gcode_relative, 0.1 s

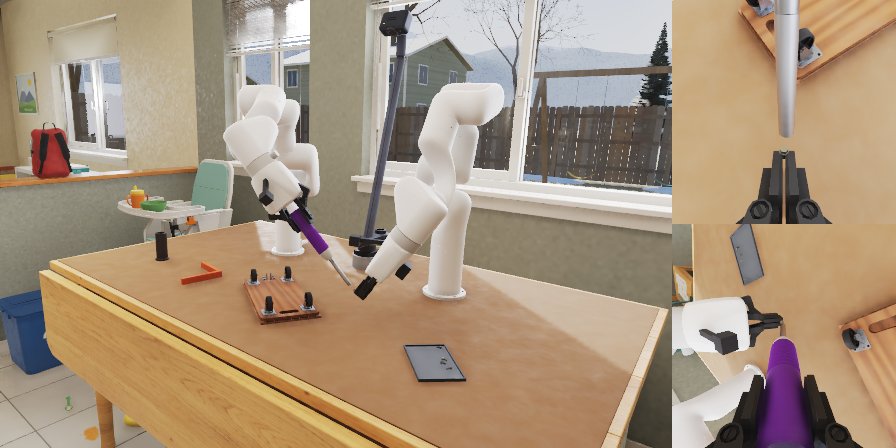R 474 132 259, -26 57 -78, 33 -71 -63, 31. L 403 284 97, 24 -52 -82, -91 -42 0, 2. Camera 1305 929 500, -76 -62 -21, -64 77 2

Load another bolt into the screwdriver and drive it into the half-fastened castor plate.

T1 G91 G1 X0.5 Y0.3 Z0.0 A0.0 B0.0 C0.0 S0.0
T2 G91 G1 X0.0 Y0.0 Z0.0 A0.0 B0.0 C0.0 S0.0
